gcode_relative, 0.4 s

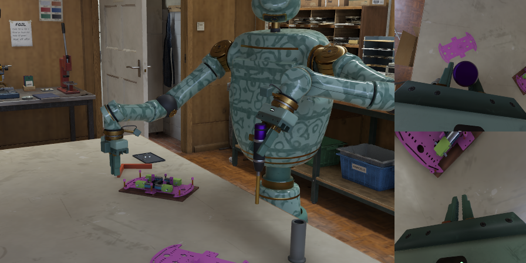R 569 -283 105, 0 1 -100, 7 100 1, 10. L 519 308 296, 52 -19 -83, -34 -94 1, 31. Base. Camera 1482 1078 626, -68 -70 -23, -72 69 1

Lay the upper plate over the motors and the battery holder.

T2 G91 G1 X0.0 Y0.0 Z0.0 A0.0 B0.0 C0.0 S21.7
M100 (base) 31.0 116.7 9.9
